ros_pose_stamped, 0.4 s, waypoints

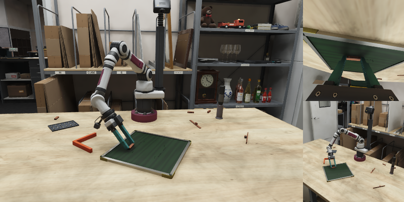R 417 -110 789, 28 56 -78, -90 44 -1, 45. Camera 1264 -126 1212, -96 13 -25, 13 99 2
pose: {position: {x: 0.4175, y: -0.1097, z: 0.7885}, orientation: {x: -0.499, y: 0.800, z: 0.173, w: 0.285}}
gripper: {position: 0.0454}

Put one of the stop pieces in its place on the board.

pose: {position: {x: 0.4106, y: -0.0965, z: 0.8187}, orientation: {x: -0.515, y: 0.839, z: 0.095, w: 0.147}}
gripper: {position: 0.0394}
